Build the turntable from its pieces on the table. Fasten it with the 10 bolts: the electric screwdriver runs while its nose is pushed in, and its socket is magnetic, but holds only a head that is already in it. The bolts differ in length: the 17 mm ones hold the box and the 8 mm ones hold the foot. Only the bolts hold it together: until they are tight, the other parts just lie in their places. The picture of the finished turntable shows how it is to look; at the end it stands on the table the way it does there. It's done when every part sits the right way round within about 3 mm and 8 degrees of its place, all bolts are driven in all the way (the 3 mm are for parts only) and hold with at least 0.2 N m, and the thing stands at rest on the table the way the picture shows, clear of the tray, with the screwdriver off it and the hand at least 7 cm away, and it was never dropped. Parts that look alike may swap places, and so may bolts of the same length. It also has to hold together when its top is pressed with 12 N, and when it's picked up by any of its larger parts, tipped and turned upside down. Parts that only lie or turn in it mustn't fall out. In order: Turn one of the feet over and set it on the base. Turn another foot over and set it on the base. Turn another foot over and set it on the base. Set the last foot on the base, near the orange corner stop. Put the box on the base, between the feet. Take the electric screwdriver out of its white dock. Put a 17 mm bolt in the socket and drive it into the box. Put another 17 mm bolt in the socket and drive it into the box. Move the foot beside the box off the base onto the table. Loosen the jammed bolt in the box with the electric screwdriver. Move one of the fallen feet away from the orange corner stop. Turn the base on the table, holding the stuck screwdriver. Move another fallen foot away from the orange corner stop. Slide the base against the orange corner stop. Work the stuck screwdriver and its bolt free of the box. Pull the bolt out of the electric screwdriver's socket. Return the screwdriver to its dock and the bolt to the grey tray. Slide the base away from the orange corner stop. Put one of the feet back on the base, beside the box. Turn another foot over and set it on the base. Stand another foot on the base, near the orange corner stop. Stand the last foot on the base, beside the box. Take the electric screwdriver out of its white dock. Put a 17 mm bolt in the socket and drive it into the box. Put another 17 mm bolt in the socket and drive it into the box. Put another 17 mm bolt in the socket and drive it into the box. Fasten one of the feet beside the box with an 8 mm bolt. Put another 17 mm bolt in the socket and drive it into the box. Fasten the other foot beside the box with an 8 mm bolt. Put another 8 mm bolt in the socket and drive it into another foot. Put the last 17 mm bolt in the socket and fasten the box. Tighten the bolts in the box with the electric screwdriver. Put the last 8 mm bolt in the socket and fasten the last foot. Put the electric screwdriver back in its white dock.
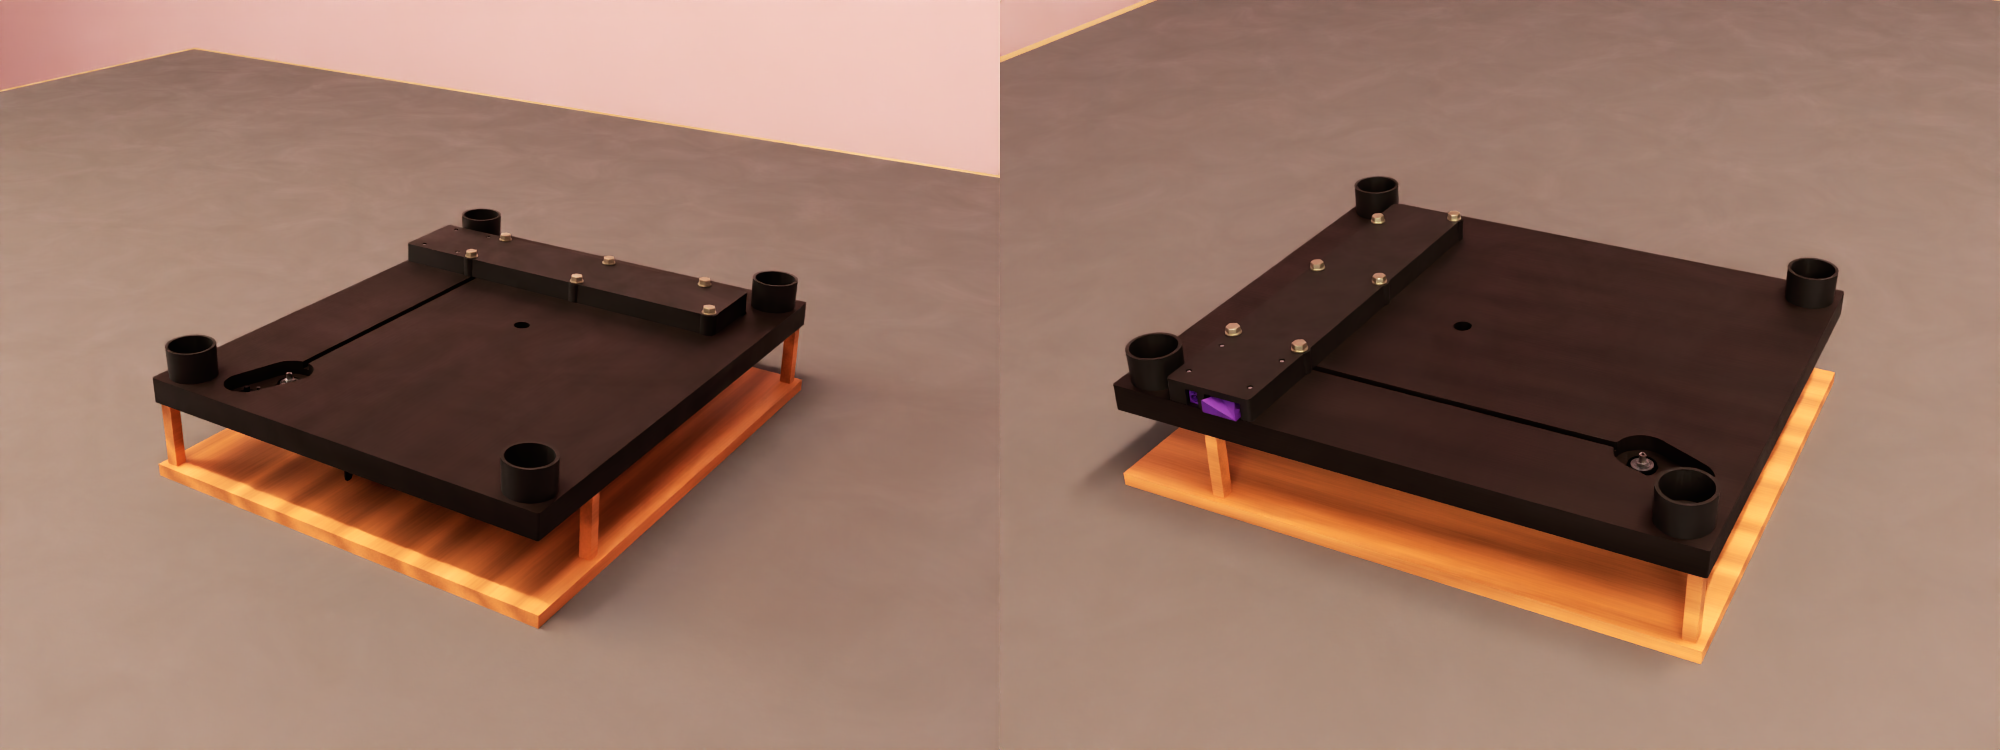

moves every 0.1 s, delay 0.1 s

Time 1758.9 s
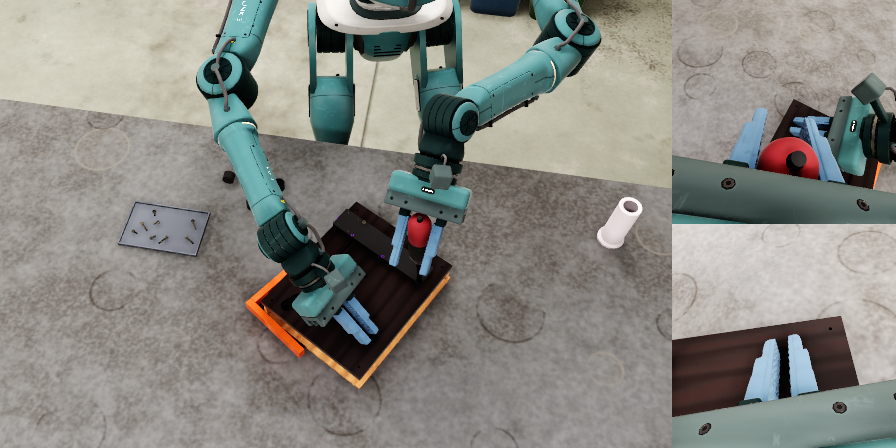C557 R515752360560566454441498420011e456709453 L528714366474566429408505538034e593691458

hold
hold
hold
hold
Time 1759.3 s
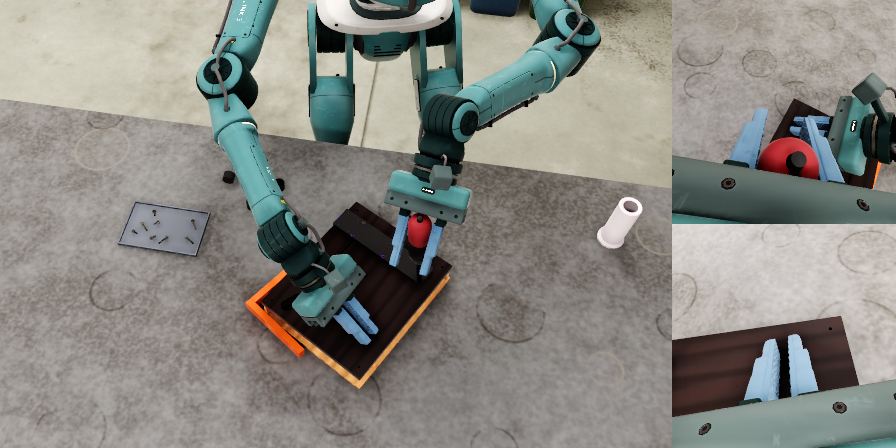C557 R515752360560566454441498420011e456709453 L528714366474565429408505538034e593691458

hold
hold
hold
hold
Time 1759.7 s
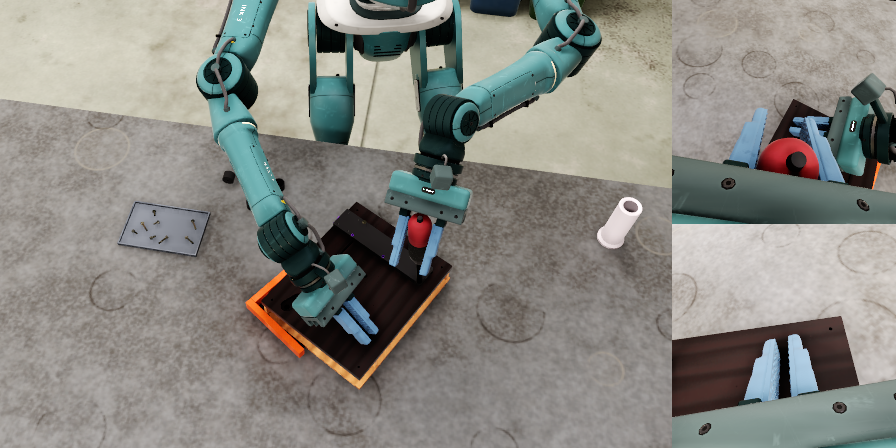C557 R515752360560566454441498420011e456709453 L528714366474566429408505538034e593691458

hold
hold
hold
L489507499
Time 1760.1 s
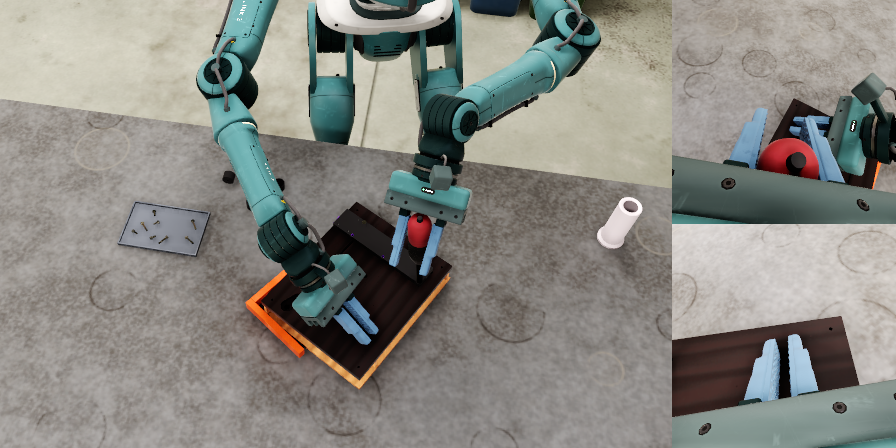C557 R515752360560566454441498420011e456709453 L528714366474565429408505538034e594692458

hold
hold
L490506500
L491506501500500502500
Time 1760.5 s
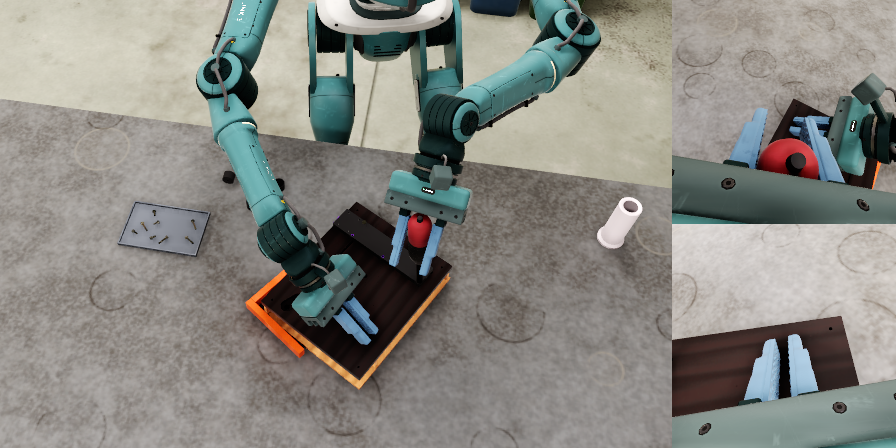C557 R515752360560566454441498420011e456709453 L528713366474565429408505538034e594691458

L492504502500500502500
L494503502500500502500
L493502502
L492504501
